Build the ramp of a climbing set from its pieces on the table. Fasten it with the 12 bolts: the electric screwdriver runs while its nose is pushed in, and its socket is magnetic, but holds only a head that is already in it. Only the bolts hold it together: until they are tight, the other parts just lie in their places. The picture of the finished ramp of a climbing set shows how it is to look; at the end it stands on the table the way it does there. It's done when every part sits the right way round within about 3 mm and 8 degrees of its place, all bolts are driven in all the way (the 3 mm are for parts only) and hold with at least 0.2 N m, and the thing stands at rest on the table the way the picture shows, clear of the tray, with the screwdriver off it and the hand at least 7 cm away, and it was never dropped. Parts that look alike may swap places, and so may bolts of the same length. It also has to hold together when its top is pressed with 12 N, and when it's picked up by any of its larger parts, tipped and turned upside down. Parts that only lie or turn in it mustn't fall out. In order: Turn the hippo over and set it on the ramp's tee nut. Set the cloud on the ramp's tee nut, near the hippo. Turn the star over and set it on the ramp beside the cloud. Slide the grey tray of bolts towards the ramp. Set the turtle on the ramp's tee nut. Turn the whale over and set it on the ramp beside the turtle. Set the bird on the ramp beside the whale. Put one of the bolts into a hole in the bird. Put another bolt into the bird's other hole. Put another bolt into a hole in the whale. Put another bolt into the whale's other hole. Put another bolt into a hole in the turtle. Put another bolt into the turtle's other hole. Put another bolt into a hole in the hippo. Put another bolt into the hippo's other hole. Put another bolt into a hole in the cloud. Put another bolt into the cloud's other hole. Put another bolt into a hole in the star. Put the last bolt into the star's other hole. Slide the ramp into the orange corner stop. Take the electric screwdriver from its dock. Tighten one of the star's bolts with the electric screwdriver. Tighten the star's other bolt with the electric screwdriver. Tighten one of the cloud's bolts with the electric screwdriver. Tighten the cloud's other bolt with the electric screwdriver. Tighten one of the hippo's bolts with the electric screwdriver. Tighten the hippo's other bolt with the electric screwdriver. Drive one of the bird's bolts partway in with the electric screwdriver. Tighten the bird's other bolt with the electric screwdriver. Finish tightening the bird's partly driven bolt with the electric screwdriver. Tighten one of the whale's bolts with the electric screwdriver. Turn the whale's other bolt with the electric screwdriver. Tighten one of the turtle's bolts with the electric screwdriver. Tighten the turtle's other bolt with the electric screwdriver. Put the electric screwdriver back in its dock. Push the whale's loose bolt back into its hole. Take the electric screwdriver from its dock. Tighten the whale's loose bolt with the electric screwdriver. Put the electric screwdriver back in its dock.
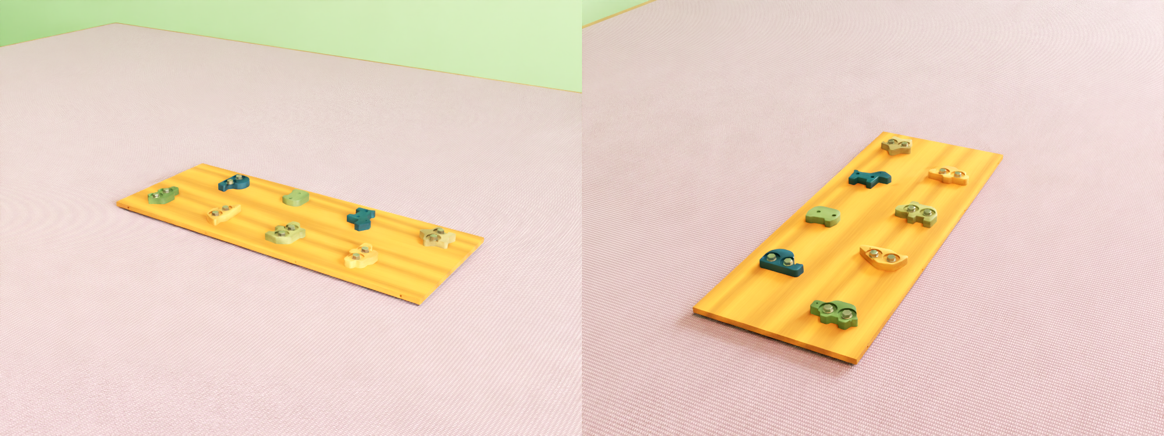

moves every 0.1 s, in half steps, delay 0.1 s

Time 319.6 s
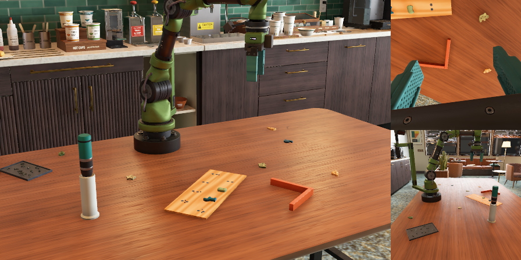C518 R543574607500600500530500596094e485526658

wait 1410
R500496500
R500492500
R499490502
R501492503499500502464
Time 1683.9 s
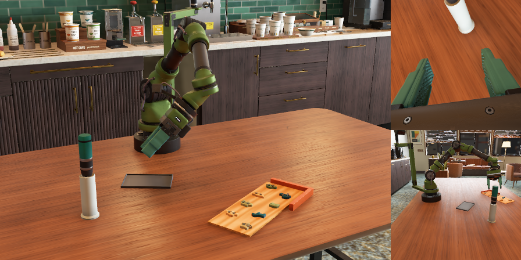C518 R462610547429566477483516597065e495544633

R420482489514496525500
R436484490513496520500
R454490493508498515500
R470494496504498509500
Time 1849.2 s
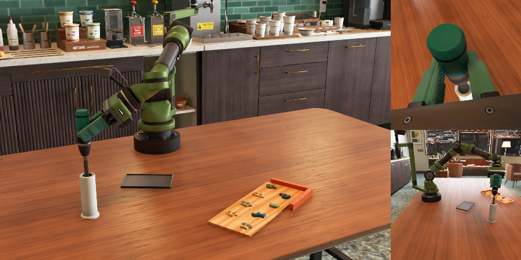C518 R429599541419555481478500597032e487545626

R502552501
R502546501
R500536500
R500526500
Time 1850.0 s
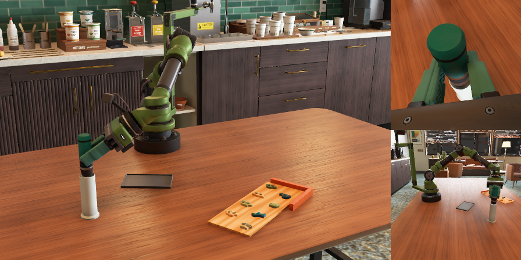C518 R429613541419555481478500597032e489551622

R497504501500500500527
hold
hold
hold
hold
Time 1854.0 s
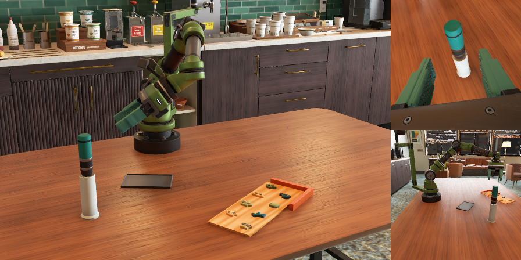C518 R451592546419555481478500597059e496543633

done
